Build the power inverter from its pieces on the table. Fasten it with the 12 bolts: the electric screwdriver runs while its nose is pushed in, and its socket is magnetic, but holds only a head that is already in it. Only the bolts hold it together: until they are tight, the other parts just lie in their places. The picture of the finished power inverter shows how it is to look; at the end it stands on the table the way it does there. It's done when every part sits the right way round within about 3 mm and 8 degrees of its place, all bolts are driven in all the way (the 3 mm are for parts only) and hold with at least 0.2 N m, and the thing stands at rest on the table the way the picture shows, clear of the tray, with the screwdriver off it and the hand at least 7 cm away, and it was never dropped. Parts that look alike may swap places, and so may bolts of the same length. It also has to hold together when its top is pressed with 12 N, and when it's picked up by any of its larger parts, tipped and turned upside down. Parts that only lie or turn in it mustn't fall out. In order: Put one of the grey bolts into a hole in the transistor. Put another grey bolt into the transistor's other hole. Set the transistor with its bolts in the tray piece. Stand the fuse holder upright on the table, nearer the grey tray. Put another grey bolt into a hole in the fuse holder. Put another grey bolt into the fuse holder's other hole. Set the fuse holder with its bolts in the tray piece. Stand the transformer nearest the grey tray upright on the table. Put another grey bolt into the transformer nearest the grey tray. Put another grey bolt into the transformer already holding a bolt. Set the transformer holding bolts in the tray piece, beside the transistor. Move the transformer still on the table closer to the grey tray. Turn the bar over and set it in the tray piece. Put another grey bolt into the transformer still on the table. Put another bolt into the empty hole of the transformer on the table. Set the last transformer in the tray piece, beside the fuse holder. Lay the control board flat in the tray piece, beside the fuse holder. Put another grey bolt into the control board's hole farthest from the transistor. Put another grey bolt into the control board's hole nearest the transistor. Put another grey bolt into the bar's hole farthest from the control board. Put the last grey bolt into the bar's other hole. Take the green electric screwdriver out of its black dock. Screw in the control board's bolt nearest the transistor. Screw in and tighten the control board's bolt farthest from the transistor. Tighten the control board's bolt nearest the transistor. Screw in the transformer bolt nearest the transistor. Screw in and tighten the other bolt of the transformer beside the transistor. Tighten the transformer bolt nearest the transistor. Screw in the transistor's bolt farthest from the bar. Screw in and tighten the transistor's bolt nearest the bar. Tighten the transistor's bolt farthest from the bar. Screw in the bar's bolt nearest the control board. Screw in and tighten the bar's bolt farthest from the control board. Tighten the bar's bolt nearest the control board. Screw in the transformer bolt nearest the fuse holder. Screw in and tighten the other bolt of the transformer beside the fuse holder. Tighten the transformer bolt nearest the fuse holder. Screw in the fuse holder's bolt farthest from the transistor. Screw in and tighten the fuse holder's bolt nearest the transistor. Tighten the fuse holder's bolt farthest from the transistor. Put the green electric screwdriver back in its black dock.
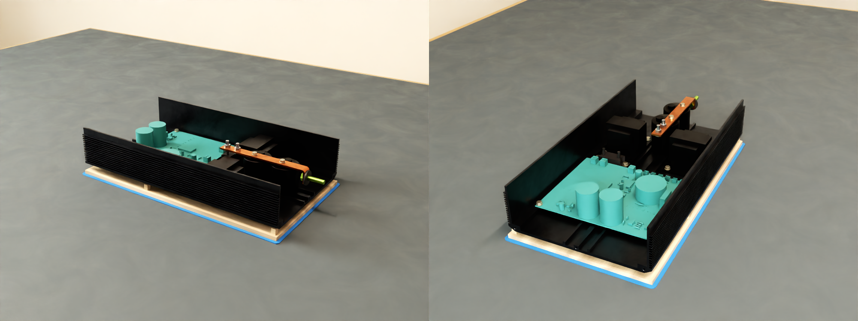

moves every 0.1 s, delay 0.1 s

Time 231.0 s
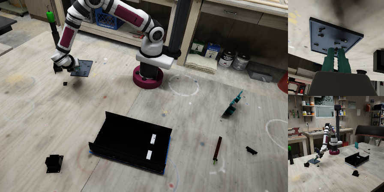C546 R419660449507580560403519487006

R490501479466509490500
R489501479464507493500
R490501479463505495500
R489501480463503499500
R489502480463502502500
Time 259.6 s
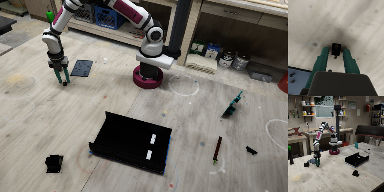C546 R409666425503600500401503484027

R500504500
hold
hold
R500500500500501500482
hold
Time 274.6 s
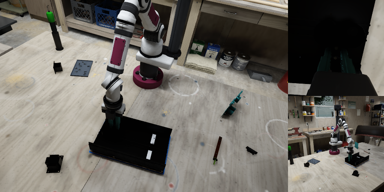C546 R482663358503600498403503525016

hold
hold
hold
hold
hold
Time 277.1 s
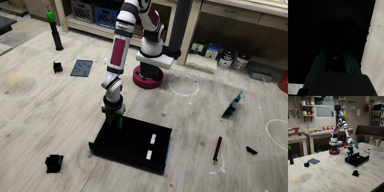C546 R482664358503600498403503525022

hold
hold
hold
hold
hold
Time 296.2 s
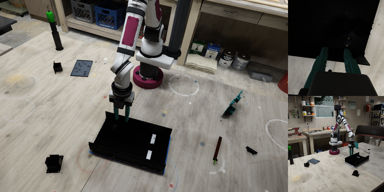C546 R494645357502600496401502515029

R554494493497488500500
R555496494497487499500
R556497494498487498500
R556498494498487498500
R556499494497487498500
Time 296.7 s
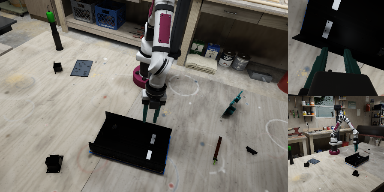C546 R523643353502600492400501492029

R556500493497487498500
R556502493497487498500
R556503494498487498500
R556504495498487497500
R556506495497487497500
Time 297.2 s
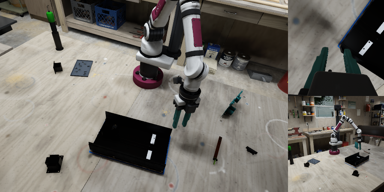C546 R552643350505599488405501469029

R556507495497487497500
R556507495497487497500
R556508495497487497500
R555509494498487497500
R554511494498487497500
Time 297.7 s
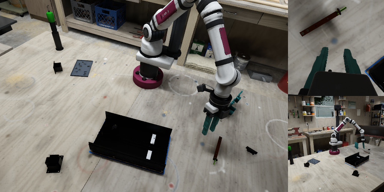C546 R581647347511598486414502448029

R554513494497487497500
R555514494497487497500
R555514494498487497500
R552514494498488497500
R547514495498489496500
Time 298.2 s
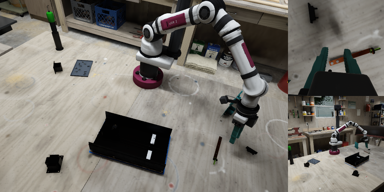C546 R609653344516598486429502430029

R537512496498492497500
R526510497498494498500
R515506498499496498500
R506503499
hold
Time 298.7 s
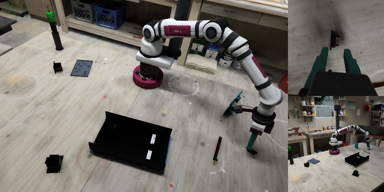C546 R623658342521597486437502422029

hold
hold
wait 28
R500501500
R501504500
R502507500
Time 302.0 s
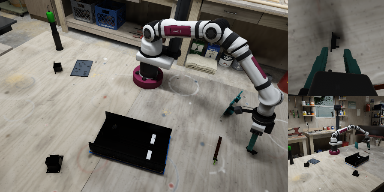C546 R623658342521597486437503422029

R502512499
R502514499
R503514498
R503512498
R502508499
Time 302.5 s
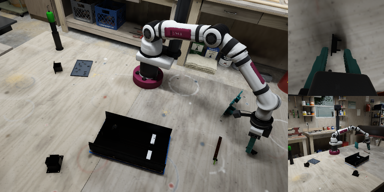C546 R624665341521597486437503422029

R501505499
hold
hold
R500500500500500500482
hold
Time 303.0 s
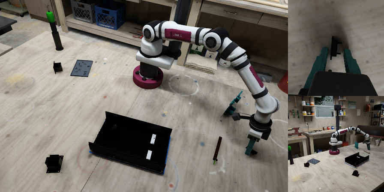C546 R625667341521597486437503422029

hold
hold
hold
hold
R500500500500500500490
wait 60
R500497500
R499494500
R495488501500501500500
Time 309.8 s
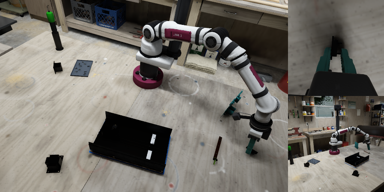C546 R625666341521597486437503422018

R489483501500503500500
R479479502500506500500
R468478503501509501500
R458479504501511501500
R452480505501513501500
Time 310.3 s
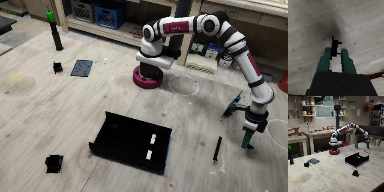C546 R611655342520596483428503431018

R449482506501514501500
R448484506501514502500
R447485505501514502500
R447486504501514501500
R446487504501514501500
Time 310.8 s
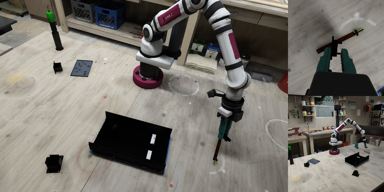C546 R584646345516596479413504451018

R446488504500515502500
R445490505501515502500
R445492505501514501500
R444494505501515501500
R444495504500515502500
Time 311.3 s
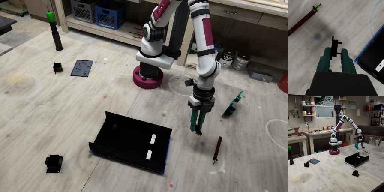C546 R556641348510597476403504475018

R443496505500515502500
R444497505501515501500
R444499506501515501500
R445501506501515502500
R444502505500515502500
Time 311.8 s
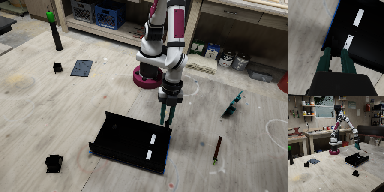C546 R526640351504597475400504501018

R444502505500515502500
R444504505500515502500
R444505506501515502500
R444507506501515501500
R444508505500515501500
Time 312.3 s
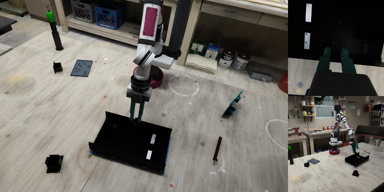C546 R497642354497597475404504527018

R445510504500515502500
R445511505500515502500
R446512505501515502500
R446513505500514501500
R446515505500514501500
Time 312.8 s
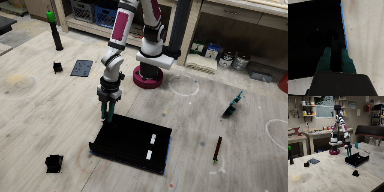C546 R469648356491597477414504551018

R447517506500514502500
R448518506500514502500
R449519505500514502500
R452519504500513502500
R458518503500511501500
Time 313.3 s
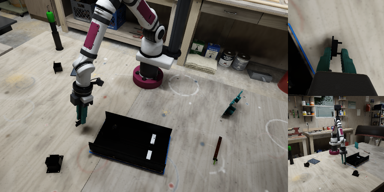C546 R442658359485597481429503571018

R469514503500508501500
R479510502500506501500
R489505500
R496502500500501501500
hold
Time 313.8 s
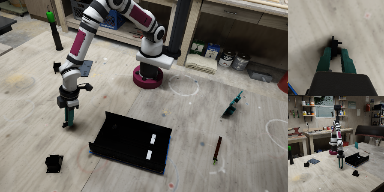C546 R433663360483597482436503577018

hold
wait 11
R500501500
R500503500
R500505500
R500507500
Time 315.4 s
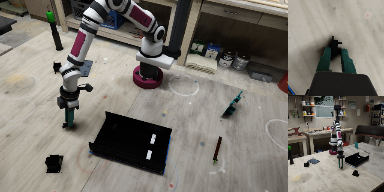C546 R433664360482597482436502577018

R500507500
R500506500
hold
R500502500500500500515
R500501500500500500510
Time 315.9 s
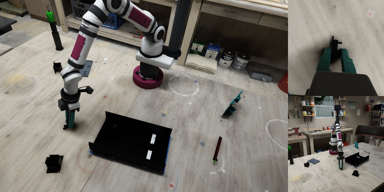C546 R433667360482597482436502577024

hold
hold
hold
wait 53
R500497500
R501493501500501499525
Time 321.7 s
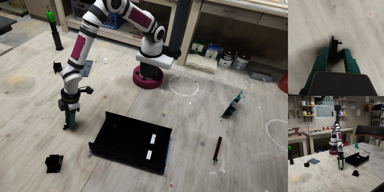C546 R433667360482597482436502577028

R502490501498504497500
R501488502496508495500
R500489502494516491500
R499492502493523486500
R498495501492527482500
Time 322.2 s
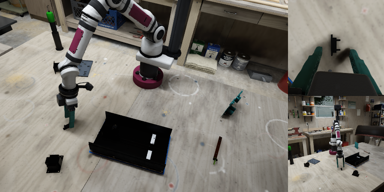C546 R433661361489597478451514586053

R496498501491530480500
R496499501493531479500
R496499501494531478500
R496499500496530477500
R496499500497530476500
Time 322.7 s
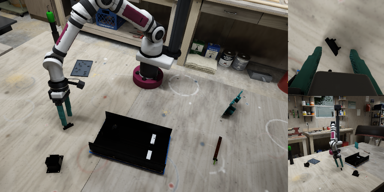C546 R430660362510593465513533593053

R497500501499529475500
R497500501500528474500
R497500501501526476500
R497500501502522478500
R497501501502516483500
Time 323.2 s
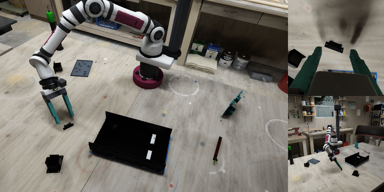C546 R428660363530584454569514571053

R498501500501510489500
R499500499501505495500
R500500500500502499500
hold
hold
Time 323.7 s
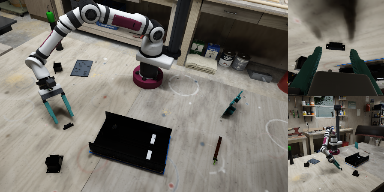C546 R427660363535580451579503561053

hold
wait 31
R501502499
R502505497
R503508495
R504509494
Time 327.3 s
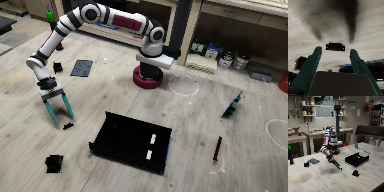C546 R428662362535580451579503562053

R504509494
R504509494
R503507496
R502504498
hold
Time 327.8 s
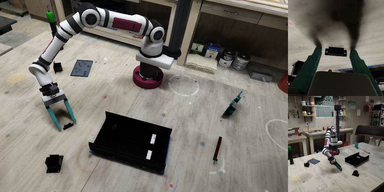C546 R430666360535580451579503562053

hold
R500500499
R500500499500500500482
hold
hold
hold
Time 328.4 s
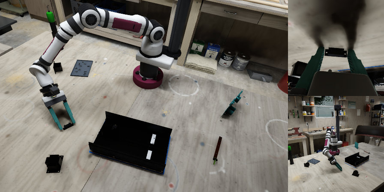C546 R430666359535580451579503562043

hold
hold
R500500500500500500490
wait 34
R500499500
R500496500
R500491502502500501500
R500484504504499502500
R499478508509498505500
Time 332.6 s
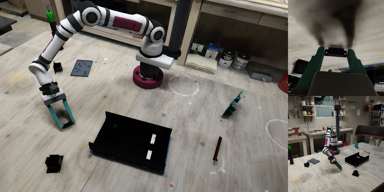C546 R430662360534582453579503562043

R498473513516496509500
R497471519523496514500
R496471524528496519500
R495474527530496522500
R495478527529496525500
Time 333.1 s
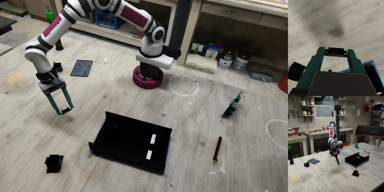C546 R429648370511599492575498567043

R495483527528496526500
R494488527526494527500
R493493527524492528500
R494499526522490527500
R494505525519488525500
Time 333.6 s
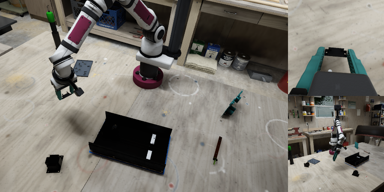C546 R426643384463587533567500574043

R494511525516486523500
R495517524513484519500
R496524523509483515500
R497528522506484510500
R498530519503487506500
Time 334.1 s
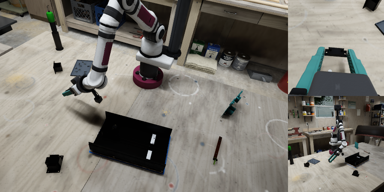C546 R424653397429562533543501590043

R499527515501490503500
R500520511499493500500
R501513507499496499500
hold
hold
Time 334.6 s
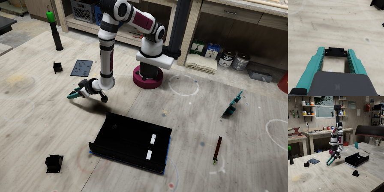C546 R424662402425560525533502594043

hold
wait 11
R500501500
R500503500
R500505500
R500507500
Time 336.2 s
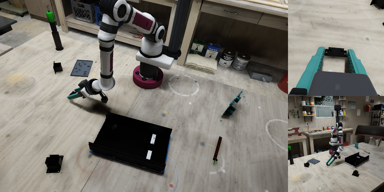C546 R424663402425560526533501594043

R500507500
R500506501
R501504501
R500502500500500500514
R500501500500500500509
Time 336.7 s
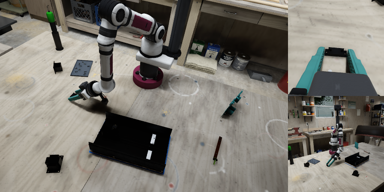C546 R424666402425560526533501594044

hold
hold
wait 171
R501499499
R503496499
R505490500500501500465
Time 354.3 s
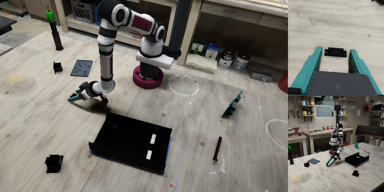C546 R425666402425560526533501594052

R507482504502503501500
R505473510504506501500
R501465518506511500500
R497459527507516499500
R495457533507521497500
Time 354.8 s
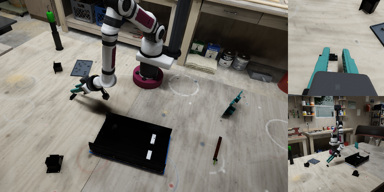C546 R427652407428559537544496590017

R495460538505526494500
R495464540501530490500
R496470540495532486500
R497478539490532483500
R497485537486531482500
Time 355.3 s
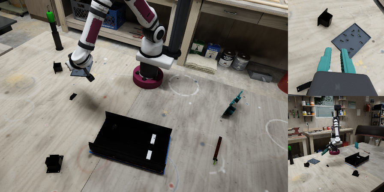C546 R424633427466570563579485559017

R497490535481529482500
R497496533477526483500
R496502531474523484500
R496507530472520486500
R496511528469518488500
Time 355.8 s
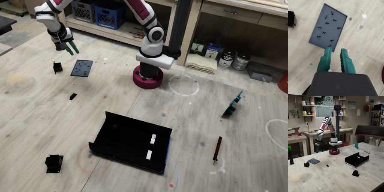C546 R422631446519593532593473525017

R496515527467517491500
R495519526466516495500
R494522525465515499500
R494525525465515503500
R494528525466516506500
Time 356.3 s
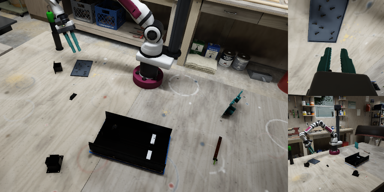C546 R419640460528589464596475514017

R493531524467516509500
R493532522470516512500
R495532520474516512500
R496529516480514511500
R498522511487510508500
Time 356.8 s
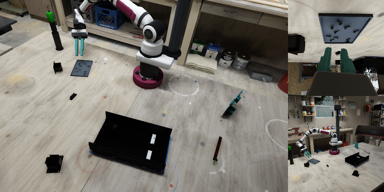C546 R416656473497557418600496493017

R499513506493505505500
R500506502
hold
hold
hold
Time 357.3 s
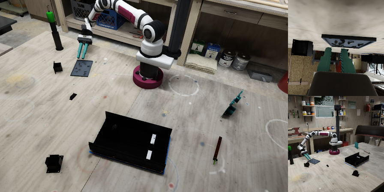C546 R416661475487548413599502487017

hold
hold
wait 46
R500500500500501500496
R500501499
R500501497
